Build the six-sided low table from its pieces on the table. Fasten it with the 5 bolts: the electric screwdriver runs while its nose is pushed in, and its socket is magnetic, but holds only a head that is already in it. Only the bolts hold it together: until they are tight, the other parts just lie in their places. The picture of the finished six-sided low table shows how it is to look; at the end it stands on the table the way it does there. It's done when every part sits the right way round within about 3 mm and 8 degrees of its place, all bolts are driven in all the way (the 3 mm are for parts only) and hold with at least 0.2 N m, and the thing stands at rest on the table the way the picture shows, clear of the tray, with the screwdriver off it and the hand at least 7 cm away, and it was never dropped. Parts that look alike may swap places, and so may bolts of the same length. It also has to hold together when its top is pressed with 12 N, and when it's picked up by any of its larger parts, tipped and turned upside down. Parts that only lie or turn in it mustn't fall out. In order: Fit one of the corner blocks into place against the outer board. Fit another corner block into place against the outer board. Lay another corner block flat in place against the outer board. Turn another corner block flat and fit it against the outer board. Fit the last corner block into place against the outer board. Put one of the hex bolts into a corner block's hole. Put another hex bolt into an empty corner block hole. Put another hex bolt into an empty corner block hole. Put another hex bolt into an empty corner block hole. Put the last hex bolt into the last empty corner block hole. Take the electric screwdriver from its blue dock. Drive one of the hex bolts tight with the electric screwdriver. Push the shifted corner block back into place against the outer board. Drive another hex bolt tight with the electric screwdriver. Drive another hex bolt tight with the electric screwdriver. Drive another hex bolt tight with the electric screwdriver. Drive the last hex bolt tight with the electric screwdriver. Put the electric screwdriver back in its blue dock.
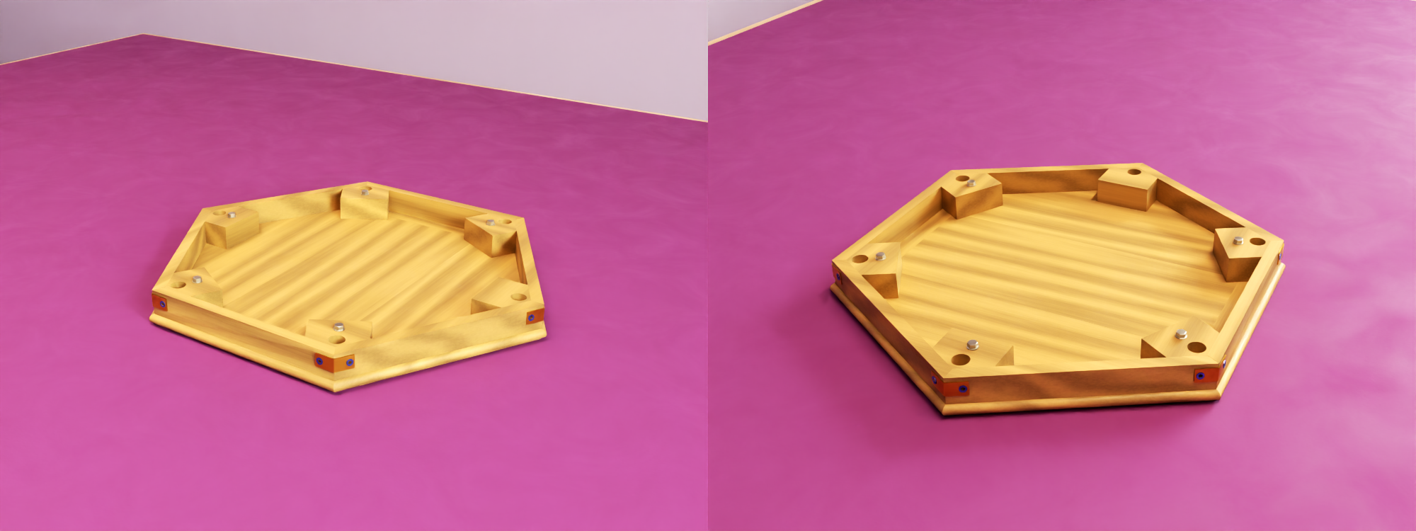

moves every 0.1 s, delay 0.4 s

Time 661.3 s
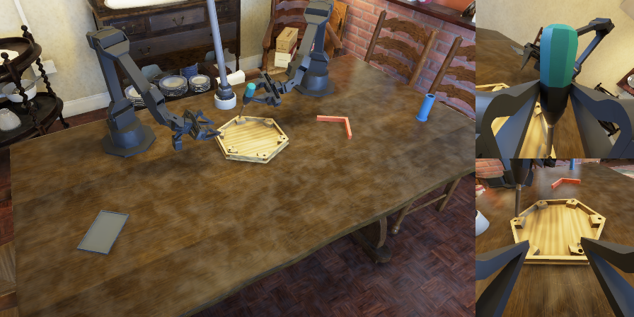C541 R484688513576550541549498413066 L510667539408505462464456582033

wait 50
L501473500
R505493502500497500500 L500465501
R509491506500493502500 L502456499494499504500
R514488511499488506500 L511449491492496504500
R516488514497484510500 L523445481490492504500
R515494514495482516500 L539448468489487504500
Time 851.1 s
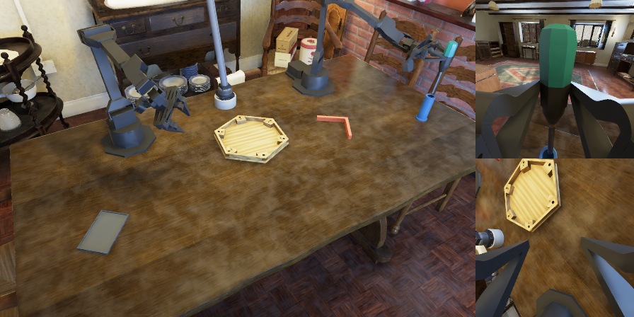C541 R458668491540587528484537408066 L705643558563507423422504437033

hold
hold
hold
hold
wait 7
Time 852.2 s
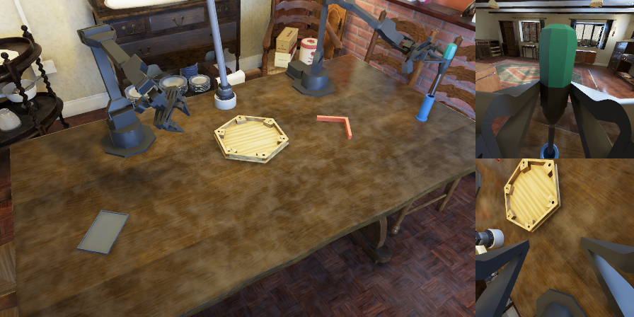C541 R458668491540587528484537408066 L705643558563507423422504437033

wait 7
L499494501
L499499500
L499505500
L499511501
L499515502
L500519502
L500521503
L501524503497500498500
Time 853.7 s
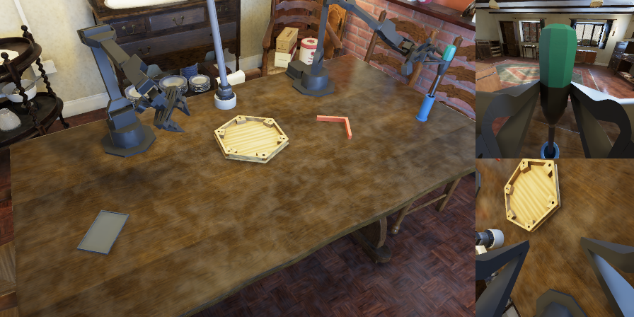C541 R458668491540587528484536408066 L705646558563506423423504437033

L501526503
L501529502
L501528502
L501523501
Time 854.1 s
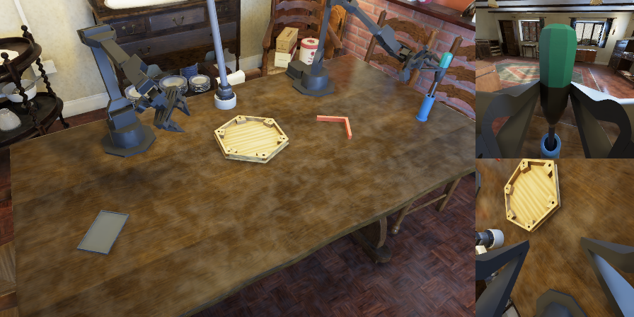C541 R458668491540587528484536408066 L705654558563506422422504437033

L501517501
L502511501
L502507500
L502504500
